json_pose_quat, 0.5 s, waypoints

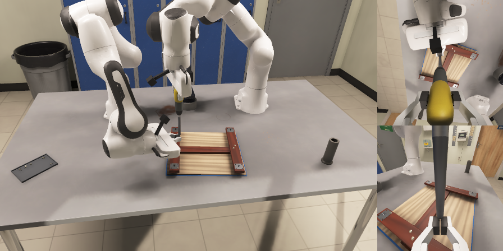R 481 -121 897, -32 93 -15, 95 33 0, 1. L 480 -118 1091, -1 3 -100, -98 -17 1, 34. Camera 1417 -241 1576, -82 14 -55, 16 99 2
{"right": {"position": [0.481, -0.121, 0.897], "rotation": [0.531, -0.440, -0.617, -0.379], "gripper": 0.001}, "left": {"position": [0.480, -0.118, 1.091], "rotation": [0.009, -0.766, 0.643, 0.015], "gripper": 0.034}}

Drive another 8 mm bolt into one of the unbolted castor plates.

{"right": {"position": [0.482, -0.121, 0.899], "rotation": [0.532, -0.438, -0.617, -0.380], "gripper": 0.000}, "left": {"position": [0.479, -0.117, 1.089], "rotation": [0.010, -0.766, 0.643, 0.016], "gripper": 0.000}}
